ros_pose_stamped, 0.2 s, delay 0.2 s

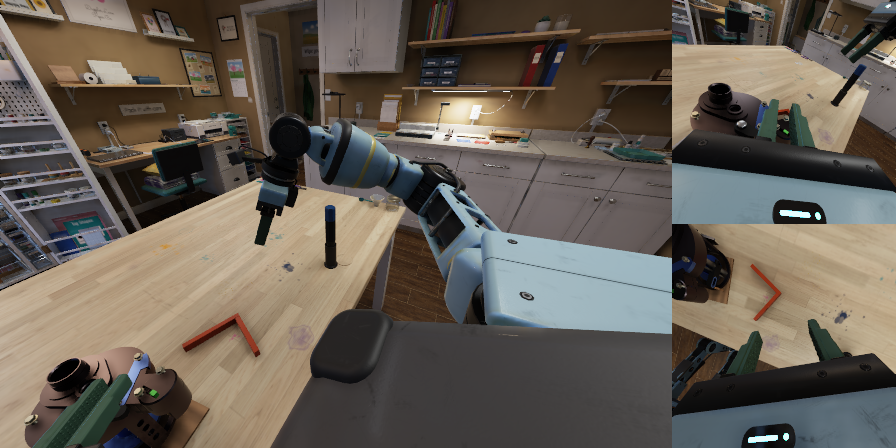R 498 -373 272, 31 22 -93, 57 -82 0, 64. L 474 -64 221, 60 -78 -19, -79 -62 5, 17. Base. Head -63 31. Camera 168 -80 537, 39 -76 -52, -89 -46 0
right_pose: {position: {x: 0.4983, y: -0.3729, z: 0.2717}, orientation: {x: -0.936, y: -0.295, z: -0.183, w: 0.058}}
right_gripper: {position: 0.0644}
left_pose: {position: {x: 0.4745, y: -0.0642, z: 0.2207}, orientation: {x: 0.702, y: -0.323, z: 0.562, w: 0.295}}
left_gripper: {position: 0.0166}
base: {forward: 0.0000, left: 0.0000, turn_left: 0.000}
head: {pan: -1.093, tilt: 0.548}

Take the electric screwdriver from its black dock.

right_pose: {position: {x: 0.4977, y: -0.3749, z: 0.2722}, orientation: {x: -0.937, y: -0.293, z: -0.180, w: 0.059}}
left_pose: {position: {x: 0.4750, y: -0.0617, z: 0.2207}, orientation: {x: 0.703, y: -0.324, z: 0.561, w: 0.294}}
left_gripper: {position: 0.0160}
head: {pan: -1.104, tilt: 0.546}
